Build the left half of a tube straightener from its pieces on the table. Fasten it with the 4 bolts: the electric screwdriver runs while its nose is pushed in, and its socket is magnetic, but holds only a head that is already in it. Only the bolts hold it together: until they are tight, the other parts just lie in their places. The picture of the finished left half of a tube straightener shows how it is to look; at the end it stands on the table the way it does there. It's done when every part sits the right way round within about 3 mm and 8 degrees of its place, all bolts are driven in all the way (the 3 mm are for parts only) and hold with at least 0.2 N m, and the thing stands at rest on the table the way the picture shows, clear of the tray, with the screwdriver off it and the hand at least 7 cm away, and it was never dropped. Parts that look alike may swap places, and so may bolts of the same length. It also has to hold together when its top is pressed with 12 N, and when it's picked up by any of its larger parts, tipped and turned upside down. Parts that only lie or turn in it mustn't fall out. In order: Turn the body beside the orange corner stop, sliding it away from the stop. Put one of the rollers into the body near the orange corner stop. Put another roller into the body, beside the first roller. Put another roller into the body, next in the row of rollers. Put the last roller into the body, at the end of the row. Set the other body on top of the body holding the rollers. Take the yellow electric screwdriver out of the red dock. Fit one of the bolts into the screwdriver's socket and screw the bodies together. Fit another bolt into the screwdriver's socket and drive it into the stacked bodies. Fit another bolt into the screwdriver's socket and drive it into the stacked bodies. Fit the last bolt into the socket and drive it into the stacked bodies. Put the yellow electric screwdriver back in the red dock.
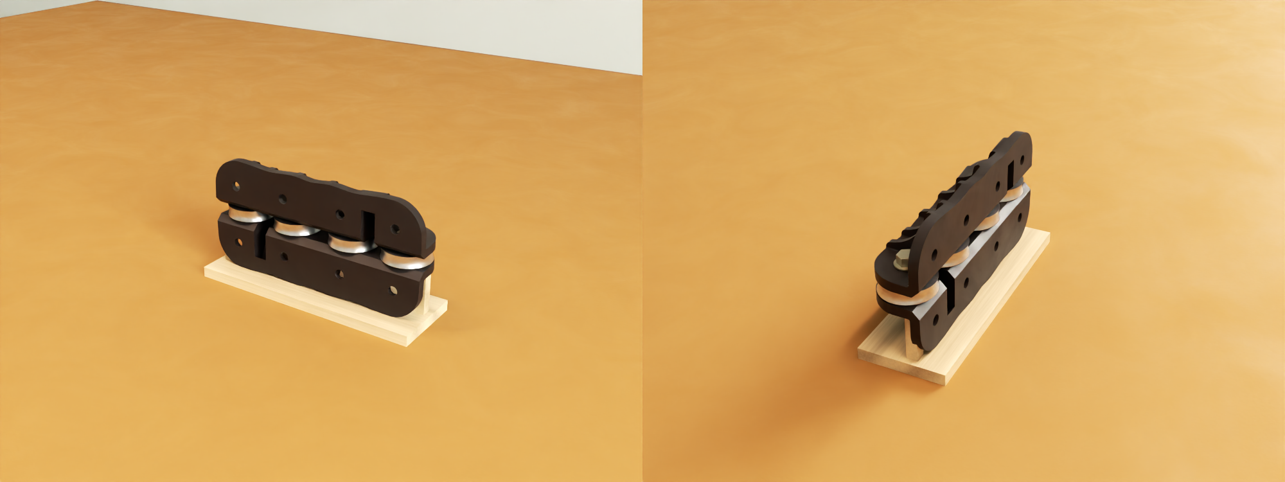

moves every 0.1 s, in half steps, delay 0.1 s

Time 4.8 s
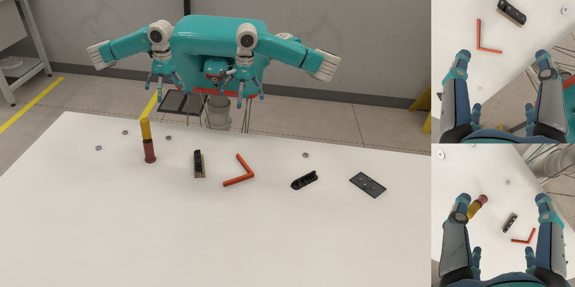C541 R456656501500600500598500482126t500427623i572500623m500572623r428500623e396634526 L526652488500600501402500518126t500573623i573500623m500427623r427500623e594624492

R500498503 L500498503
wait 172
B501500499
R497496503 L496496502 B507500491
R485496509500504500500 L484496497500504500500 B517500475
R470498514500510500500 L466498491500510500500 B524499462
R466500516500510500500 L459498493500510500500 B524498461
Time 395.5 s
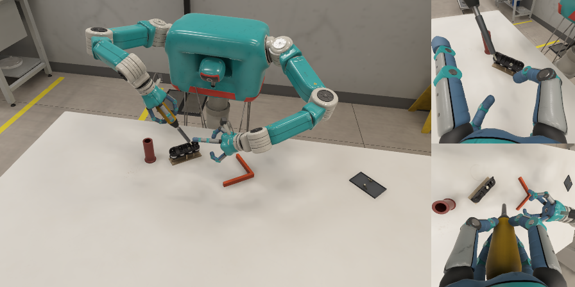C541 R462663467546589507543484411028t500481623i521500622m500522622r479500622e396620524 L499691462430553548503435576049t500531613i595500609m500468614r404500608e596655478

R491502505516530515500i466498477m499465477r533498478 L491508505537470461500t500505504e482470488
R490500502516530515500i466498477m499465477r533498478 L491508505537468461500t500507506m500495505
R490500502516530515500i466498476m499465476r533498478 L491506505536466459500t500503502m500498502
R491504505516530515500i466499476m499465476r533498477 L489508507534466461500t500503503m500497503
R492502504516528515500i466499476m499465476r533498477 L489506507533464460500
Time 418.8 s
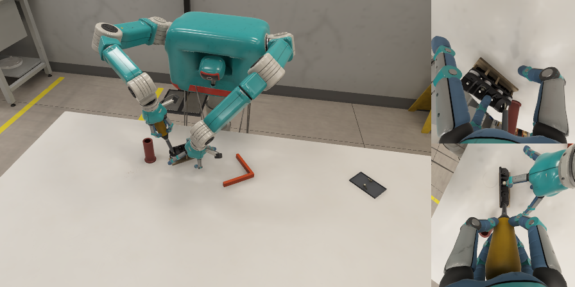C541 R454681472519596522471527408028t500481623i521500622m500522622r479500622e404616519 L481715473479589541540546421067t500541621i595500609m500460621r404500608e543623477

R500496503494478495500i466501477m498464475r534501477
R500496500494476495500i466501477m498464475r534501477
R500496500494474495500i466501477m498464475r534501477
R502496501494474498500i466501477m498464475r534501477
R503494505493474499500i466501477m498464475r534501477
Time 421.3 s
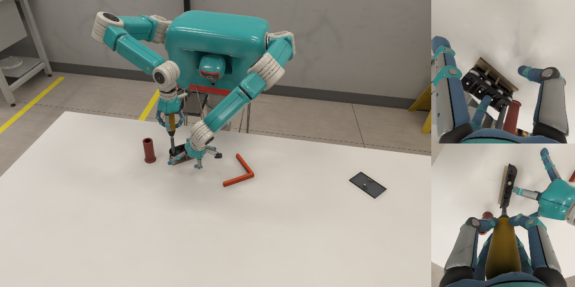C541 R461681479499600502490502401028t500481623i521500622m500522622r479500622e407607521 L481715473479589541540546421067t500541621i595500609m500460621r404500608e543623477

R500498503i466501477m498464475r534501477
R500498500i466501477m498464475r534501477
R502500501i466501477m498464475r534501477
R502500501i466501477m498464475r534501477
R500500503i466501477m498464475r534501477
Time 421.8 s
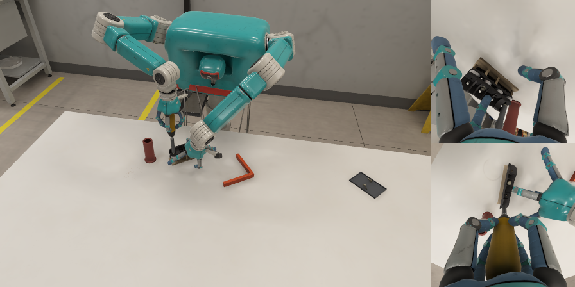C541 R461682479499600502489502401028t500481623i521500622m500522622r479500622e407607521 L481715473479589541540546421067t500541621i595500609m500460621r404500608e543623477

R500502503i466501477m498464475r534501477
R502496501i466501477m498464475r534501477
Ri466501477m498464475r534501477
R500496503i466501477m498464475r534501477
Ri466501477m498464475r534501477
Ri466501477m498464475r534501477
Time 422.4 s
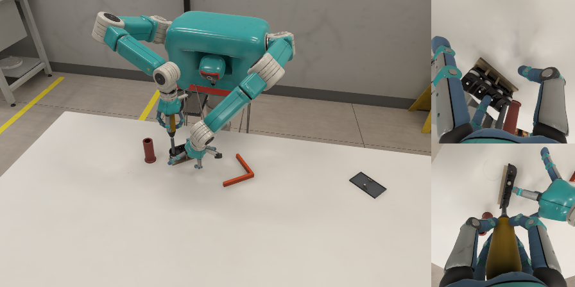C541 R461682479499600502490502401028t500481623i521500622m500522622r479500622e407607521 L481715473479589541540546421067t500541621i595500609m500460621r404500608e543623477

Ri466501477m498464475r534501477
Ri466501477m498464475r534501477
Ri466501477m498464475r534501477
Ri466501477m498464475r534501477
Ri466501477m498464475r534501477
Ri466501477m498464475r534501477
Ri466501477m498464475r534501477
Ri466501477m498464475r534501477
Ri466501477m498464475r534501477
Ri466501477m498464475r534501477
Ri466501477m498464475r534501477
Ri466501477m498464475r534501477
Ri466501477m498464475r534501476
Ri466501477m498464475r534501476
Ri466501477m498464475r534501477
Ri466501477m498464475r534501477
Ri466501477m498464475r534501477
Ri466501477m498464475r534501476
Ri466501477m498464475r534501476
Ri466501477m498464475r534501476
Ri466501478m498464475r534501477
Ri466501478m498464475r534501477
Ri466501477m498464475r534501476
Ri466501477m498464475r534501476
Ri466501477m498464475r534501476
Ri466501478m498464475r534501477
Ri466501478m498464475r534501477
Ri466501477m498464475r534501476
Ri466501477m498464475r534501476
Ri466501477m498464475r534501476
Ri466501477m498464475r534501476
Ri466501477m498464475r534501476
Ri466501477m498464475r534501476
Ri466501477m498464475r534501476
Ri466501477m498464475r534501476
Ri466501477m498464475r534501476
Ri466501477m498464475r534501476
Ri466501477m498464475r534501476
Ri466501477m498464475r534501476
Ri466501477m498464475r534501476
Ri466501477m498464475r534501476
R498496506496492499500i466501477m498464475r534501476
R496498515490476497500i466501477m498464475r534501476
R493498512493490496500i466501478m498464475r534501477
R493498499504532493500i466501478m498464475r534501477
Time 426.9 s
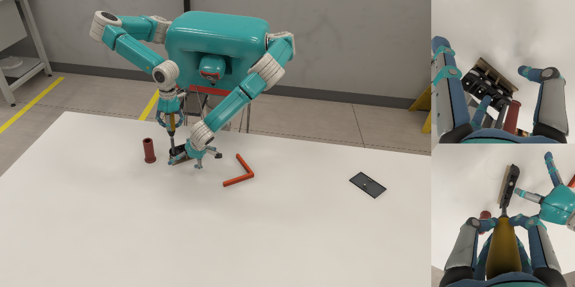C541 R460682481501600498499498400028t500481623i521500622m500522622r479500622e404607522 L481715473479589541540546421067t500541621i595500609m500460621r404500608e543623477

R495498488511530496500i466501477m498464475r534501476
R500498484512482502500i466501477m498464475r534501476
R510498488508474506500i466501477m498464475r534501476
R518498494505520512500i466501478m498464475r534501477
R520498504499526514500i466501478m498464475r534501477e539484488
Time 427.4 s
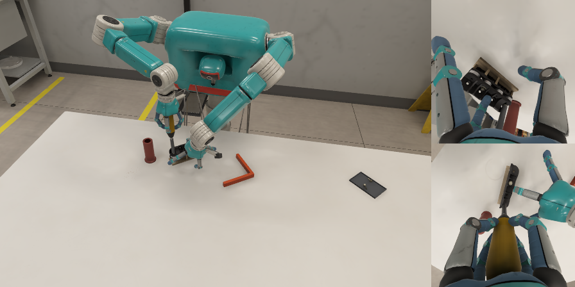C541 R461682478500600505493505400028t500481623i521500622m500522622r479500622e406609520 L481715473479589541540546421067t500541621i595500609m500460621r404500608e543623477

R515498513494480511500i466501477m498464475r534501476
R506498518489474504500i466501477m498464475r534501476
R498500519486520499500i466501477m498464475r534501476
R493498512489526494500i466501477m498464475r534501476
R489498501502480491500i466501478m498464475r534501477
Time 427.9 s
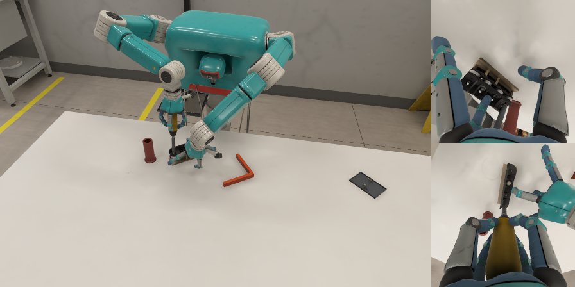C541 R463682481495600498484497401028t500481623i521500622m500522622r479500622e409606520 L481715473479589541540546421067t500541621i595500609m500460621r404500608e543623477

R489498494508456494500i466501478m498464475r534501477e486514501
R494498498504472498500i466501477m498464475r534501476
R500498500i466501477m498464475r534501476
Ri466501477m498464475r534501476
Ri466501478m498464475r534501477
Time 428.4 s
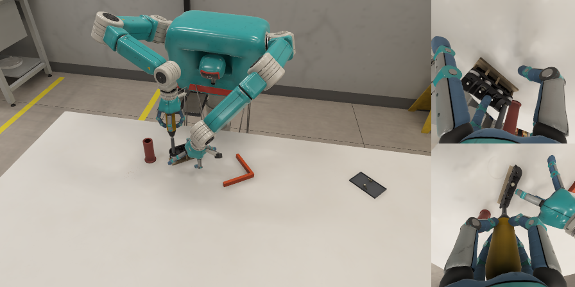C541 R461682480499600500504500400028t500481623i521500622m500522622r479500622e406607521 L481715473479589541540546421067t500541621i595500609m500460621r404500608e543623477

Ri466501478m498464475r534501477
Rt499525485i466501478m498464475r534501477
Ri466501477m498464475r534501476
Ri466501477m498464475r534501476
Ri466501477m498464475r534501476
Ri466501478m498464475r534501477
Ri466501478m498464475r534501477
Ri466501477m498464475r534501476
Ri466501477m498464475r534501476
Ri466501477m498464475r534501476
Ri466501478m498464475r534501477
Ri466501478m498464475r534501477
Ri466501477m498464475r534501476
Ri466502477m498464475r534502476
Ri466502477m498464475r534502476
Ri466502478m498464475r534502477
Ri466502478m498464475r534502477
Ri466502478m498464475r534502477
Ri466502477m498464475r534502476
Ri466502477m498464475r534502476
Ri466502477m498464475r534502476
Ri466502478m498464475r534502477
Ri466502478m498464475r534502477
Ri466502478m498464475r534502477
Ri466502477m498464475r534502476
Ri466502477m498464475r534502476
Ri466502477m498464475r534502476
Ri466502478m498464475r534502477
Ri466502478m498464475r534502477
Ri466502478m498464475r534502477
Ri466502477m498464475r534502476
Ri466502477m498464475r534502476
Ri466502478m498464475r534502477
Ri466502478m498464475r534502477
Ri466502478m498464475r534502477
Ri466502477m498464475r534502476
Ri466502477m498464475r534502476
Ri466502478m498464475r534502477
R500498503i466502478m498464475r534502477
R493498505499500494500i466502478m498464475r534502477
R485498506497504487500i466502477m498464475r534502476
R483498496503528487500i466502477m498464475r534502476
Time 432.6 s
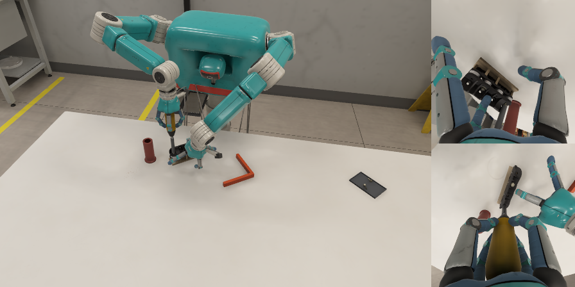C541 R460682480501600500503500400028t500481623i521500622m500522622r479500622e405607522 L481715473479589541540546421067t500541621i595500609m500460621r404500608e543623477

R487498487510550490500i466502477m498464475r534502476
R498498483513516497500i466502478m498464475r534502477
R507498482513468503500i466502478m498464475r534502477
R514498489510486510500i466502478m498464475r534502477
R521498496503530515500i466502478m498464475r534502477e543486486
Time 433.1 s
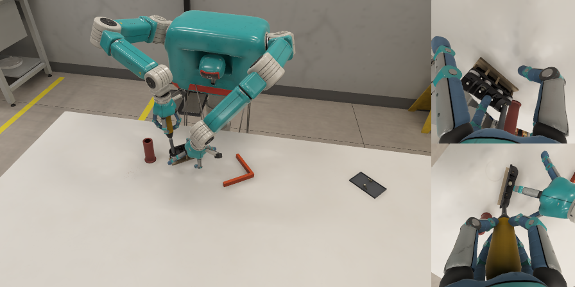C541 R459682477505599509496509400028t500481623i521500622m500522622r479500622e404611521 L480715473479589541540546421067t500541621i595500609m500460621r404500608e543623477

R519498508496512515500i466502478m498464475r534502477
R512498517490468510500i466502478m498464475r534502477
R504498521485488503500i466502477m498464475r534502476
R495498519485532496500i466502477m498464475r534502476
R491498508496512492500i466502478m498464475r534502477
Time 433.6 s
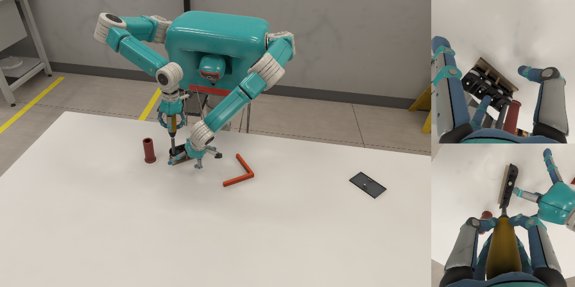C541 R462682479497600501489501401028t500481623i521500622m500522622r479500622e409607520 L481715473479589541540546421067t500541621i595500609m500460621r404500608e543623477

R489498494506464492500i466502478m498464475r534502477e489514501
R492498491507460495500i466502477m498464475r534502476
R498498496504482498500i466502477m498464475r534502476
Ri466502478m498464475r534502477
Ri466502478m498464475r534502477
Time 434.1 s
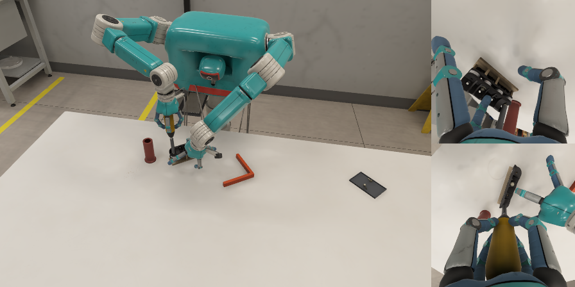C541 R460682479501600504504504400028t500481623i521500622m500522622r479500622e405609521 L481715473479589541540546421067t500541621i595500609m500460621r404500608e543623477

Ri466502477m498464475r534502476
Ri466502477m498464475r534502476
Ri466502477m498464475r534502476
Ri466502478m498464475r534502477
Ri466502477m498464475r534502476
Ri466502477m498464475r534502476
Ri466502477m498464475r534502476
Ri466502477m498464475r534502476
Ri466502477m498464475r534502476
Ri466502477m498464475r534502476
Ri466502477m498464475r534502476
Ri466502477m498464475r534502476
Ri466502477m498464475r534502476
Ri466502477m498464475r534502476
Ri466502477m498464475r534502476
Ri466502477m498464475r534502476
Ri466502477m498464475r534502476
Ri466502477m498464475r534502476
Ri466502477m498464475r534502476
Ri466502477m498464475r534502476
Ri466502477m498464475r534502476
Ri466502477m498464475r534502476
Ri466502477m498464475r534502476
Ri466502477m498464475r534502476
Ri466502477m498464475r534502476
Ri466502477m498464475r534502476
Ri466502477m498464475r534502476
Ri466502477m498464475r534502476
Ri466502477m498464475r534502476
Ri466502477m498464475r534502476
Ri466502477m498464475r534502476
Ri466502477m498464475r534502476
Ri466502477m498464475r534502476
Ri466502477m498464475r534502476
Ri466502477m498464475r534502476
Ri466502477m498464475r534502476
Ri466502477m498464475r534502476
Ri466502477m498464475r534502476
Ri466502477m498464475r534502476
R500498513492500501500i466502477m498464475r534502476
R500498526482502500500i466502477m498464475r534502476
R498498519488522498500i466502478m498464475r534502477
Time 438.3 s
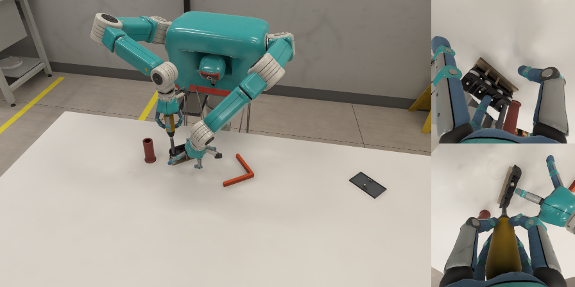C541 R460682480501600500503500400028t500481623i521500622m500522622r479500622e405608522 L481715473479589541540546421067t500541621i595500609m500460621r404500608e543623477

R493498499505550494500i466502478m498464475r534502477
R495498483514526496500i466502477m498464475r534502476
R504498480514472501500i466502477m498464475r534502476
R514498486511478509500i466502478m498464475r534502477
R522498495505526517500i466502478m498464475r534502477e551490479
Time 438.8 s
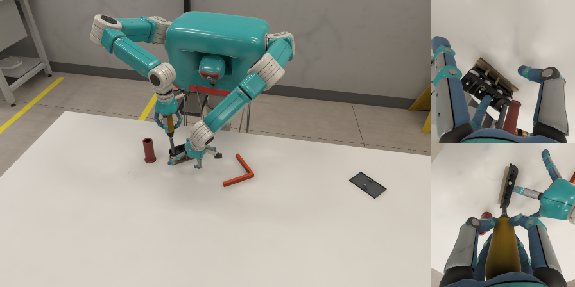C541 R460682478502600505496505400028t500481623i521500622m500522622r479500622e404609521 L480715473479589541540546421067t500541621i595500609m500460621r404500608e543623477

R521498506497518516500i466502478m498464475r534502477
R516498515491470511500i466502477m498464475r534502476
R505498522486480504500i466502477m498464475r534502476
R497498523483528496500i466502478m498464475r534502477e482476516
R491498511491520492500i466502478m498464475r534502477
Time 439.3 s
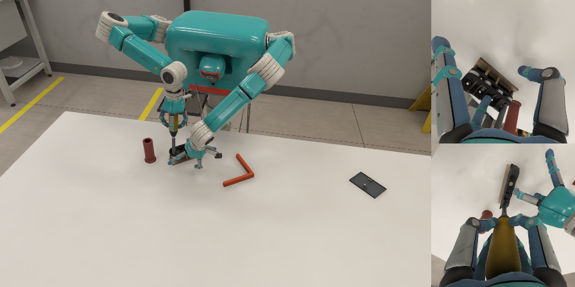C541 R463682481493600499491498400028t500481623i521500622m500522622r479500622e411606519 L481715473479589541540546421067t500541621i595500609m500460621r404500608e543623477

R488498495506470492500i466502478m498464475r534502477
R490498490511458493500i466502477m498464475r534502476
R495498493505478497500i466502477m498464475r534502476
Ri466502477m498464475r534502476
Ri466502478m498464475r534502477
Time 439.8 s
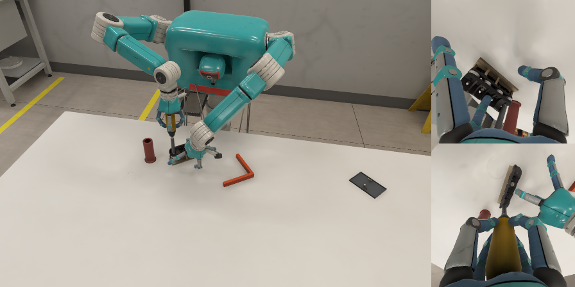C541 R461682480499600500504501400028t500481623i521500622m500522622r479500622e406607521 L481715473479589541540546421067t500541621i595500609m500460621r404500608e543623477

Ri466502478m498464475r534502477
Ri466502477m498464475r534502476
R500498503i466502477m498464475r534502476
Ri466502477m498464475r534502476
Ri466502478m498464475r534502477
Ri466502477m498464475r534502476
Ri466502477m498464475r534502476
Ri466502477m498464475r534502476
Ri466502477m498464475r534502476
Ri466502477m498464475r534502476
Ri466502477m498464475r534502476
Ri466502477m498464475r534502476
Ri466502477m498464475r534502476
Ri466502477m498464475r534502476
Ri466502477m498464475r534502476
Ri466502477m498464475r534502476
Ri466502477m498464475r534502476
Ri466502477m498464475r534502476
Ri466502477m498464475r534502476
Ri466502477m498464475r534502476
Ri466502477m498464475r534502476
Ri466502477m498464475r534502476
Ri466502477m498464475r534502476
Ri466502477m498464475r534502476
Ri466502477m498464475r534502476
Ri466502477m498464475r534502476
Ri466502477m498464475r534502476
Ri466502477m498464475r534502476
Ri466502477m498464475r534502476
Ri466502477m498464475r534502476
Ri466502477m498464475r534502476
Ri466502477m498464475r534502476
Ri466502477m498464475r534502476
Ri466502477m498464475r534502476
Ri466502477m498464475r534502476
Ri466502477m498464475r534502476
Ri466502477m498464475r534502476
Ri466502477m498464475r534502476
Ri466502477m498464475r534502476
Ri466502477m498464475r534502476
Ri466502477m498464475r534502476
Ri466502477m498464475r534502476
Ri466502477m498464475r534502476
Ri466502477m498464475r534502476
Ri466502477m498464475r534502476
Ri466502477m498464475r534502476
Ri466502477m498464475r534502476
Ri466502477m498464475r534502476
Ri466502477m498464475r534502476
Ri466502477m498464475r534502476
Ri466502477m498464475r534502476
Ri466502477m498464475r534502476
Ri466502477m498464475r534502476
Ri466502477m498464475r534502476
Ri466502477m498464475r534502476
Ri466502477m498464475r534502476
Ri466502477m498464475r534502476
Ri466502477m498464475r534502476
Ri466502477m498464475r534502476
Ri466502477m498464475r534502476
Ri466502477m498464475r534502476
Ri466502477m498464475r534502476
Ri466502477m498464475r534502476
Ri466502477m498464475r534502476
Ri466502477m498464475r534502476
Ri466502477m498464475r534502476
Ri466502477m498464475r534502476
Ri466502477m498464475r534502476
Ri466502477m498464475r534502476
Ri466502477m498464475r534502476
Ri466502477m498464475r534502476
Ri466502477m498464475r534502476
Ri466502477m498464475r534502476
Ri466502477m498464475r534502476
Ri466502477m498464475r534502476
Ri466502477m498464475r534502476
Ri466502477m498464475r534502476
Ri466502477m498464475r534502476
Ri466502477m498464475r534502476
Ri466502477m498464475r534502476
Ri466502477m498464475r534502476
Ri466502477m498464475r534502476
Ri466502477m498464475r534502476
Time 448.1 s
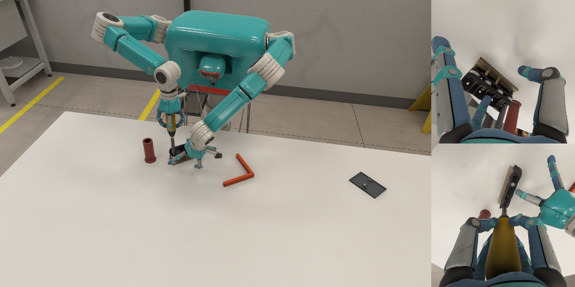C541 R461682480498600500504501400028t500481623i521500622m500522622r479500622e406607521 L481715473479589541540546421067t500541621i595500609m500460621r404500608e543623477

Ri466502477m498464475r534502476
Ri466502477m498464475r534502476
Ri466502477m498464475r534502476
Ri466502477m498464475r534502476
Ri466502477m498464475r534502476
Ri466502477m498464475r534502476
Ri466502477m498464475r534502476
Ri466502477m498464475r534502476
Ri466502477m498464475r534502476
Ri466502477m498464475r534502476
Ri466502477m498464475r534502476
Ri466502477m498464475r534502476
Ri466502477m498464475r534502476
Ri466502477m498464475r534502476
Ri466502477m498464475r534502476
Ri466502477m498464475r534502476
Ri466502477m498464475r534502476
Ri466502477m498464475r534502476
Ri466502477m498464475r534502476
Ri466502477m498464475r534502476
Ri466502477m498464475r534502476
Ri466502477m498464475r534502476
Ri466502477m498464475r534502476
Ri466502477m498464475r534502476
Ri466502477m498464475r534502476
Ri466502477m498464475r534502476
Ri466502477m498464475r534502476
Ri466502477m498464475r534502476
Ri466502477m498464475r534502476
Ri466502477m498464475r534502476
Ri466502477m498464475r534502476
Ri466502477m498464475r534502476
Ri466502477m498464475r534502476
Ri466502477m498464475r534502476
Ri466502477m498464475r534502476
Ri466502477m498464475r534502476
Ri466502477m498464475r534502476
Ri466502477m498464475r534502476
Ri466502477m498464475r534502476
Ri466502477m498464475r534502476
Ri466502477m498464475r534502476
Ri466502477m498464475r534502476
Ri466503477m498464475r534502476
Ri466503477m498464475r534502476
Ri466503477m498464475r534502476
Ri466503477m498464475r534503476
Ri466503477m498464475r534503476
Ri466503477m498464475r534503476
Ri466503477m498464475r534503476
Ri466503477m498464475r534503476
Ri466503477m498464475r534503476
Ri466503477m498464475r534503476
Ri466503477m498464475r534503476
Ri466503477m498464475r534503476
Ri466503477m498464475r534503476
Ri466503477m498464475r534503476
Ri466503477m498464475r534503476
Ri466503477m498464475r534503476
Ri466503477m498464475r534503476
R502500501i466503477m498464475r534503476 L502486501
R502504501i466503477m498464475r534503476 L500474500
R499514502i466503477m498464475r534503476 L499466502
R499526502i466503477m498464475r534503476 L500466503
R499534502i466503477m498464475r534503476 L500466500
R499540504t500526483i466500478m500465478r534500477 L500468500
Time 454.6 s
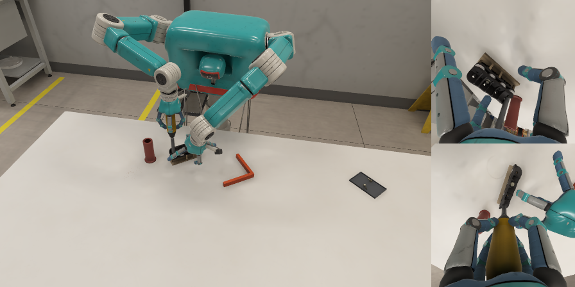C541 R461683480499600500504500400028t500481623i521500622m500522622r479500622e406608521 L481709473479589541540546421067t500541621i595500609m500460621r404500608e544619477

R496542505t500526484r533500478 L498472499
R493542505 L498474499
L500482497
R493542505
hold
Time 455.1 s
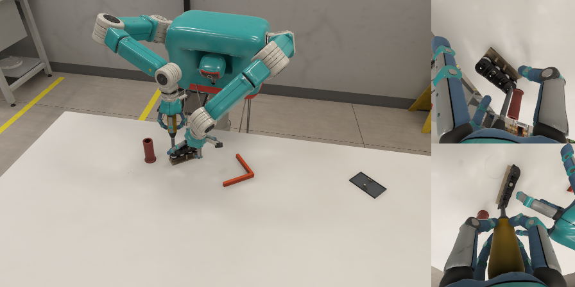C541 R462684480499600499504499400028t500481622i521500621m500523622r480500621e406609520 L481703473479589541540546421067t500541621i595500609m500460621r404500608e545614478

R492542504
R493542505
R493542505
hold
R493542505
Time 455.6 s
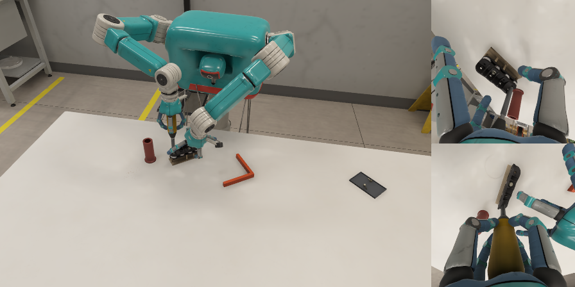C541 R462684480499600499504499400028t500481622i521500621m500523622r480500621e406609520 L481703473479589541540546421067t500541621i595500609m500460621r404500608e545614478

hold
R495542506
hold
R493542505
hold
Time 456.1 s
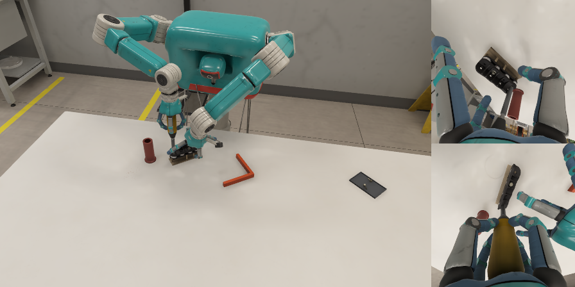C541 R462684480499600499504499400028t500481622i521500621m500523622r479500621e406609520 L481703473479589541540546421067t500541621i595500609m500460621r404500608e545614478

R493542505
hold
R496544505
hold
R493542505i467500479
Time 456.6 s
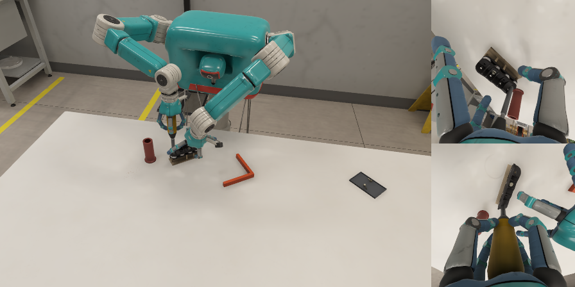C541 R462685480499600499504499400028t500481622i521500621m500523622r479500621e406609520 L481703473479589541540546421067t500541621i595500609m500460621r404500608e545614478

hold
R493542505
hold
R493544505
hold
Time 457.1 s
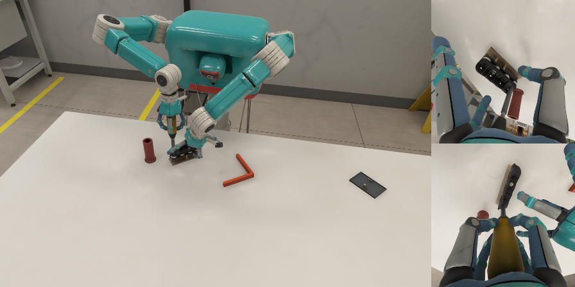C541 R462685480499600499504499400028t500481622i521500621m500523622r479500621e406609520 L481703473479589541540546421067t500541621i595500609m500460621r404500608e545614478

hold
hold
hold
hold
hold
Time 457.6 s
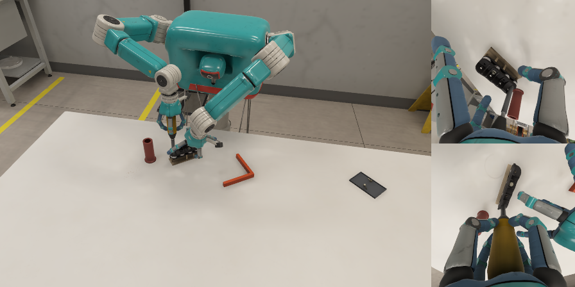C541 R462685480499600499504499400028t500481622i521500621m500523622r479500621e406610520 L481703473479589541540546421067t500541621i595500609m500460621r404500608e545614478

hold
hold
hold
R496540505
hold
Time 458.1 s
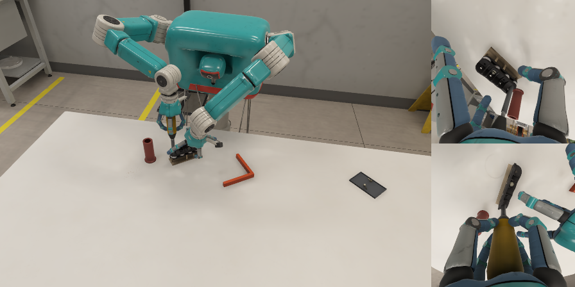C541 R462685480499600499504499400028t500481622i521500621m500523622r479500621e406610520 L481703473479589541540546421067t500541621i595500609m500460621r404500608e545614478

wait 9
R496538505
R496528505
R495516503e503502500
R495502503
R497492503
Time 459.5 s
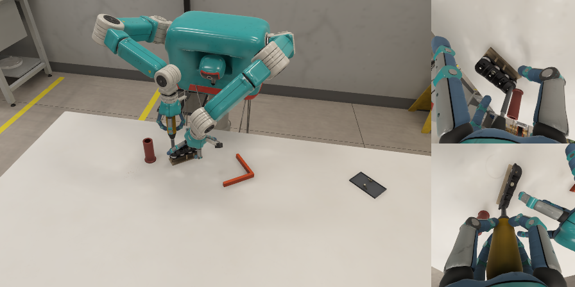C541 R461685480499600500504500400028t500481622i521500621m500523622r479500621e406609520 L481703473479589541540546421067t500541621i595500609m500460621r404500608e545614478

R500488503i467500478
R499492504
R500494503r534500477
hold
hold
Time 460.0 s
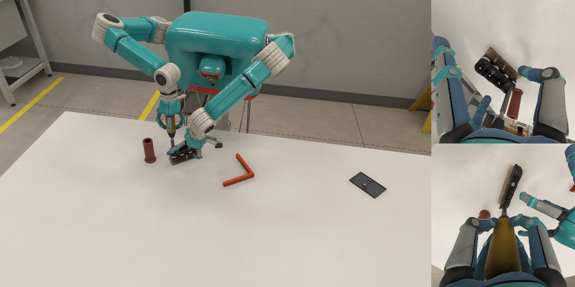C541 R461684480499600500504500400028t500481623i521500622m500523622r479500622e406608521 L480703473479589541540546421067t500541621i595500609m500460621r404500608e545614478

Rm500465477
hold
hold
hold
hold
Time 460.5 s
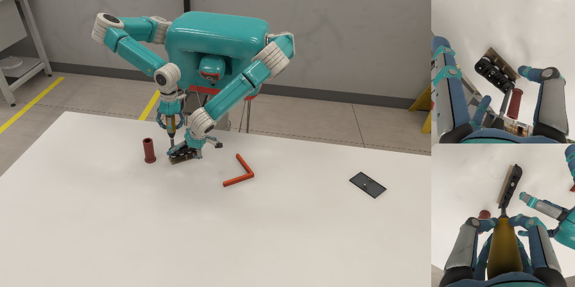C541 R461683480498600501504501400028t500481623i521500622m500523622r479500622e406608521 L481703473479589541540546421067t500541621i595500609m500460621r404500608e545614478

hold
hold
hold
hold
hold
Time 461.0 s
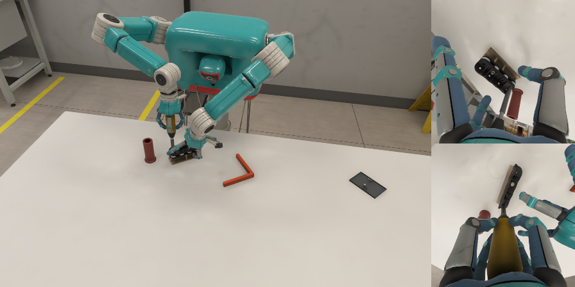C541 R461683480498600501504501400028t500481623i521500622m500523622r479500622e406608521 L481703473479589541540546421067t500541621i595500609m500460621r404500608e545614478

hold
hold
hold
hold
hold
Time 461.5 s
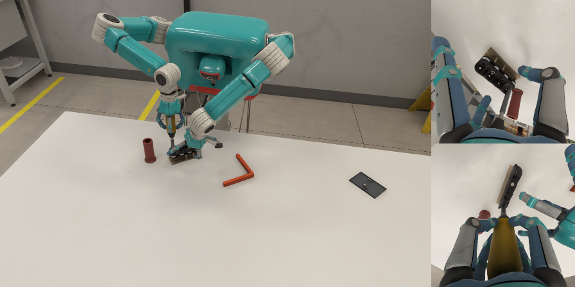C541 R461683480498600501504501400028t500481623i521500622m500523622r479500622e406608521 L481703473479589541540546421067t500541621i595500609m500460621r404500608e545614478

hold
hold
hold
hold
hold
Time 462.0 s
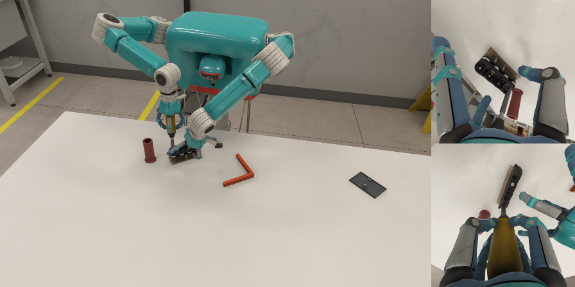C541 R461684480498600501504501400028t500481623i521500622m500523622r479500622e406608521 L481703473479589541540546421067t500541621i595500609m500460621r404500608e545614478

hold
hold
hold
hold
hold
